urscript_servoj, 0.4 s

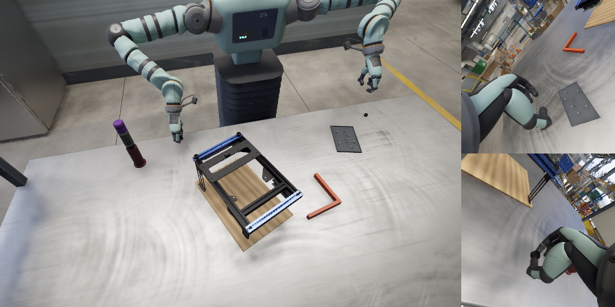R joints 23 91 -44 126 46 -61 100, 422 -385 43, 0 0 -100, 97 -26 0, 5, tips 15 25 91, 15 50 92, 6 36 59. L joints 67 96 -57 124 85 -69 76, 490 320 211, 0 0 -100, -100 0 0, 16, tips 14 -19 91, 14 -59 92, 6 -37 62. Torso joints 208. Base. Camera 1114 -291 744, -63 10 -77, 20 98 -4
servoj([0.4036, 1.5893, -0.7602, 2.1931, 0.8101, -1.0706, 1.7488]) # right
rq_move(238) # right
set_thumb([0.015, 0.025, 0.091]) # right
set_index([0.015, 0.050, 0.092]) # right
set_middle([0.006, 0.036, 0.059]) # right
servoj([1.1725, 1.6715, -0.9945, 2.1729, 1.4912, -1.2028, 1.3329]) # left
rq_move(204) # left
set_thumb([0.014, -0.019, 0.091]) # left
set_index([0.014, -0.059, 0.092]) # left
set_middle([0.006, -0.037, 0.062]) # left
set_torso([0.208])
set_base([0.000, 0.000, 0.0000])

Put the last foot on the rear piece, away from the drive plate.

servoj([0.4044, 1.5887, -0.7604, 2.1922, 0.8114, -1.0707, 1.7478]) # right
rq_move(245) # right
set_thumb([0.014, 0.026, 0.089]) # right
set_index([0.015, 0.047, 0.091]) # right
servoj([0.9578, 1.7781, -1.0510, 2.1491, 1.2722, -0.8771, 1.2209]) # left
set_middle([0.006, -0.036, 0.061]) # left
set_base([0.000, 0.000, 0.0002])
